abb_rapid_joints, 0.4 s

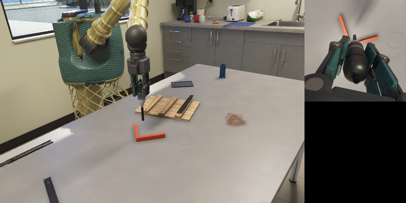R joints 132 12 -64 89 43 -64 21, 554 -793 979, 0 1 -100, 98 -20 -1, 33. Torso joints 528. Base. Camera 831 -1718 1374, -22 88 -42, 98 21 -6
MoveAbsJ [131.9,12.2,-64.5,89.4,43.0,-64.2,21.5], vmax, fine, tool0;
g_MoveTo 32.7;
Set_torso [527.7];
Set_base [0.0,0.0,0.0];

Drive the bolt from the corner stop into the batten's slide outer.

MoveAbsJ [127.0,16.5,-67.4,85.9,48.0,-65.0,38.0], vmax, fine, tool0;
g_MoveTo 23.3;
